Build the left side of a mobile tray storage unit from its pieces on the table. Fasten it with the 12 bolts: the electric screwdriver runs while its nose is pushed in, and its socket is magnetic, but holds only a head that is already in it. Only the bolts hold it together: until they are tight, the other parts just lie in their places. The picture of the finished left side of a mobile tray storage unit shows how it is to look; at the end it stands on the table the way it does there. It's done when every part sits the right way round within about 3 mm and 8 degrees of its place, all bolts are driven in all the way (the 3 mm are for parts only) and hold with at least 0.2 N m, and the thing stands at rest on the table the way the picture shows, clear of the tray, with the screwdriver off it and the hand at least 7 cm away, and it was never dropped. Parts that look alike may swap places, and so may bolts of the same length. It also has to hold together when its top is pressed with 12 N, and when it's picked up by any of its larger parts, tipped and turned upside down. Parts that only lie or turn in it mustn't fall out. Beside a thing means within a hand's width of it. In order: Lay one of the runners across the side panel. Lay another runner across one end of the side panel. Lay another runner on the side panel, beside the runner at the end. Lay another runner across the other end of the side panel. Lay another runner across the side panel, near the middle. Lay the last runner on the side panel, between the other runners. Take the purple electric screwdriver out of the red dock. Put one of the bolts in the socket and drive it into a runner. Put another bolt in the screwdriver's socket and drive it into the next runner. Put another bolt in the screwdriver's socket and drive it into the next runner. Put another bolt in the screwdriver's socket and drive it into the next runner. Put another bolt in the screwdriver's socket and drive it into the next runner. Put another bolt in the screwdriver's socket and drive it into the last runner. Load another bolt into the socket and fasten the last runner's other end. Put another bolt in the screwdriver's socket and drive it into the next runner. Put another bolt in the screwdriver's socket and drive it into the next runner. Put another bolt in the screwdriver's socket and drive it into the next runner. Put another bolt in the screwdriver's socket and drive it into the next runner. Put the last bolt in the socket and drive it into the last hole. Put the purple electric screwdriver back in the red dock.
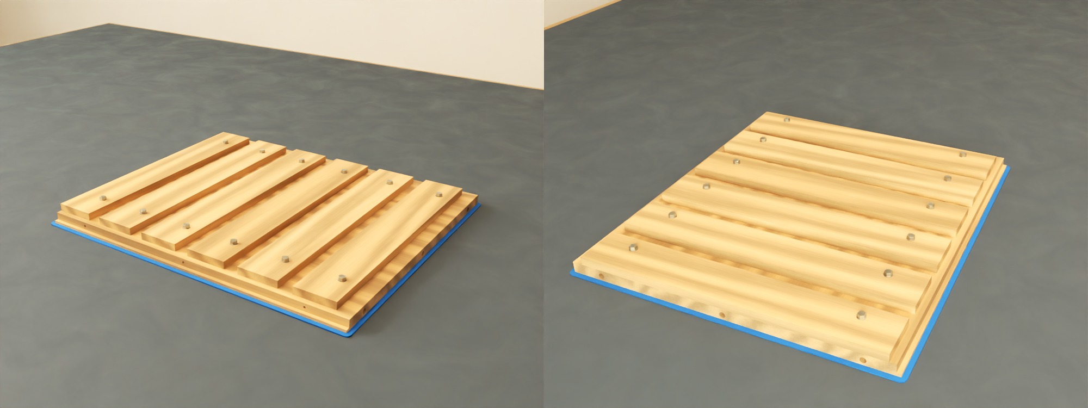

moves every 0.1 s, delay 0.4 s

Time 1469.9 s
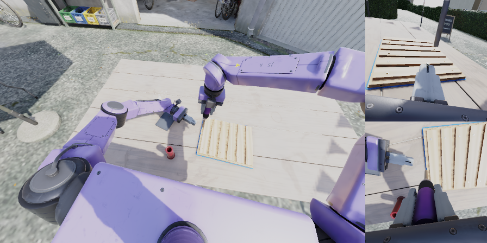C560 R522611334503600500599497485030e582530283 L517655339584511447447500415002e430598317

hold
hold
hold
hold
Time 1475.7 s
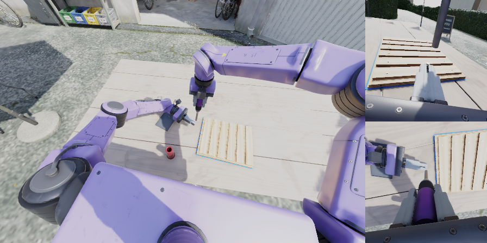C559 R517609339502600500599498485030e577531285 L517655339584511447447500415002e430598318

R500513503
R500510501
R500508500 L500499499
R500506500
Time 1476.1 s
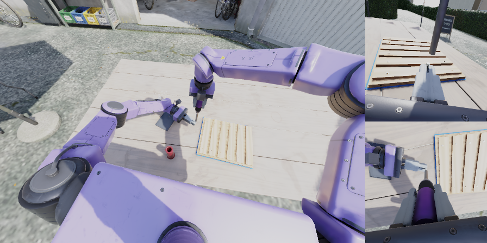C559 R517613340502600500599498485030e577533286 L517655339584511447447500415002e430598318

R500506500
R500505500
hold
R501504499
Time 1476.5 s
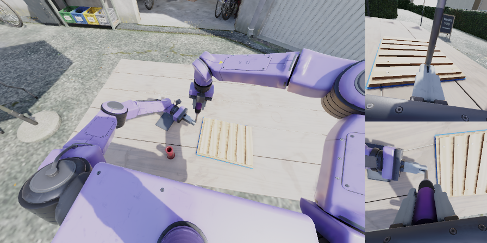C559 R517616340502600500599498485030e577535287 L517655339584511447447500415002e430598317

R500503499 L500497500
hold
R500502500
R500501500
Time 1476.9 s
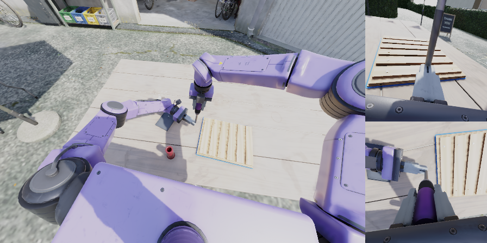C560 R517617340502600500599498485030e577535287 L517655339584512447447500415002e430598318

R500499500
R500498499
hold
hold
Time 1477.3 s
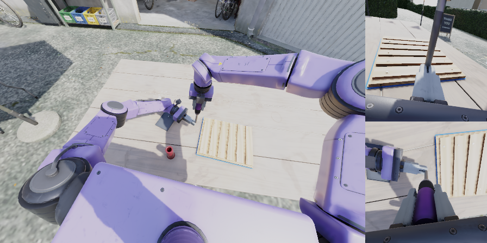C559 R517617340502600500599498485030e577535287 L517655339584512447447500415002e430598318

hold
hold
hold
hold
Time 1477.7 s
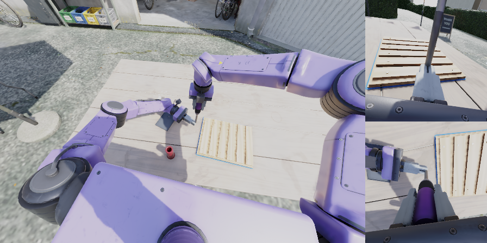C559 R517617340502600500599498485030e577535287 L517655339584511447447500415001e430598318

hold
hold
hold
hold
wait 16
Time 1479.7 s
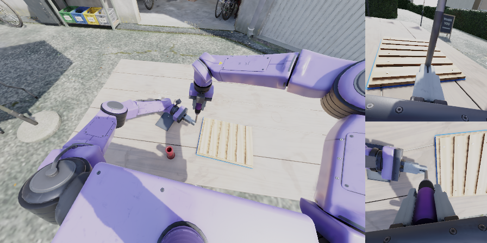C559 R517617340502600500599498485030e577535287 L517655339584511447447500415001e430598318

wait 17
L500499500500500500519
hold
L500500499
R500498500
R501494499 L496500501
R502486498 L489499507500499500500
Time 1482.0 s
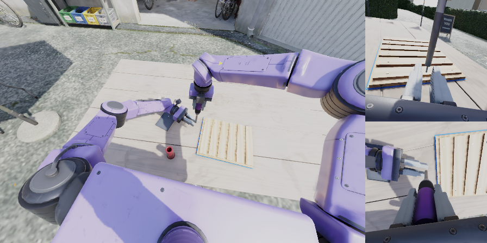C559 R517617340502600500599498485030e577535287 L517655339584511447447500415020e430598318

R508484490 L485499515501493502500
R519491477 L485501524504483507500
R531503462e536487478 L488503531506473513500
R539511453 L491504536506465517500
R543515449 L492505538505461519500e454474492
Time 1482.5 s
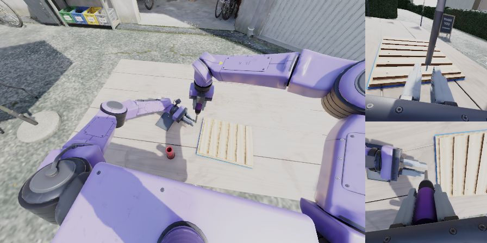C560 R517615340502600500599498485030e578533286 L516655340584511447447500415020e428597317

R544517448 L492506540503459520500
R545518449 L490507540501459521500
R544518449 L489507540499459521500
R541516452 L488506539496459521500
